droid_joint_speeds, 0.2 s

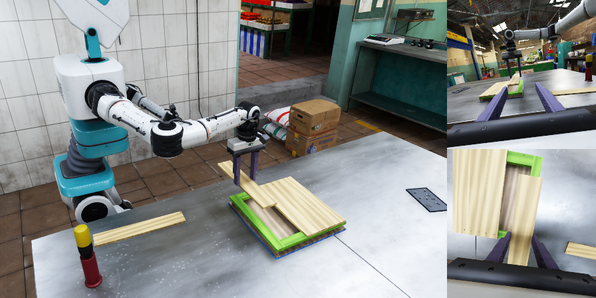R joints 73 76 -72 90 86 -92 104, 436 -490 898, 0 -1 -100, -100 1 0, 56. L joints 50 27 -85 94 -12 23 -117, 389 -165 922, 1 -100 0, -100 -1 0, 76. Torso joints 346. Base. Camera -137 -1309 1555, 45 76 -47, 87 -50 2

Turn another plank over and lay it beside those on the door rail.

[-0.06, -0.24, 0.00, -0.90, -0.08, 0.13, -0.63, 0.64, 0.00, 0.00, 0.00, 0.00, 0.00, 0.00, 0.00, 0.41, -0.001, 0.000, 0.000, 0.00]
